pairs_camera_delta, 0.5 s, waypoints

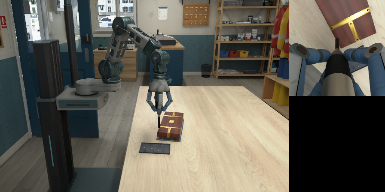R 72 65 1295, -3 97 24, 11 24 -96, 25, tips 0 -27 156, 29 0 156, 0 17 157, -16 0 157. Base. Camera 1374, -1 -95 -30

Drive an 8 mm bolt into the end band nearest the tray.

position x=+0 y=-20 z=-7 grip=-15 thumb thumb_x=+1 thumb_y=+27 thumb_z=-15 index index_x=-46 index_y=-7 index_z=-35 middle middle_x=+4 middle_y=-30 middle_z=-21 ring ring_x=+31 ring_y=-9 ring_z=-22
